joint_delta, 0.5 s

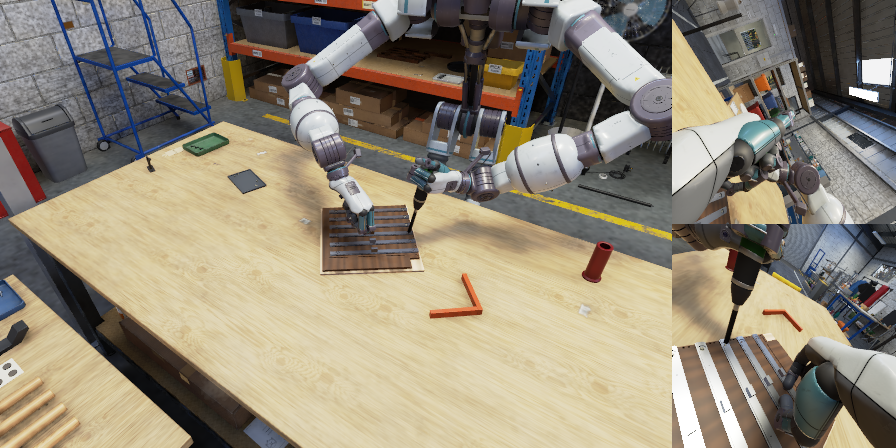R joints 61 44 -61 97 70 -52 -20, 677 -120 60, 0 1 -100, 49 87 1, 1, tips 24 43 133, 27 74 135, 8 54 93. L joints 86 45 -120 112 -88 -53 -116, 565 -35 248, 0 -97 23, -100 -1 -4, 0, tips 84 -118 99, 31 -44 83, 7 -41 76. Torso joints 521. Base. Camera 1591 313 844, -70 -39 -60, -47 88 -3

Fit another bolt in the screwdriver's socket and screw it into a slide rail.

R500500500500500500500499t500500500i500500500m500500500 L508508505516511512487500t500500500i500498497m500497496 B500500500
